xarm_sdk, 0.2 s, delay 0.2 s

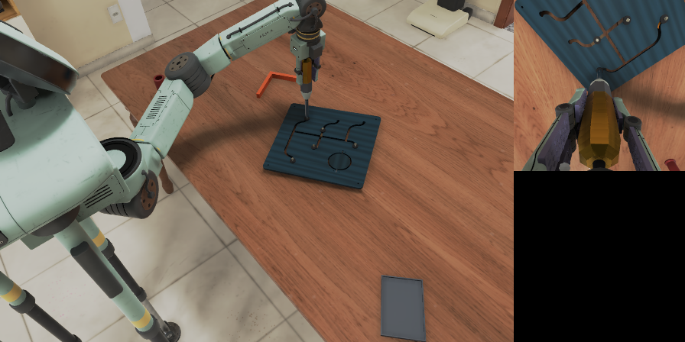R 842 121 196, 0 11 -99, -100 5 0, 33. Base. Camera 178 -700 1014, 31 57 -76, 80 -58 -11
arm.set_servo_cartesian([841.6, 120.6, 195.7, 179.9, 6.1, -93.1])
arm.set_gripper_position(234)
base.move(0.0, 0.0, 0.0)

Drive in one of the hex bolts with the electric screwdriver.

arm.set_servo_cartesian([841.9, 121.0, 189.7, 179.8, 6.0, -93.1])
arm.set_gripper_position(0)
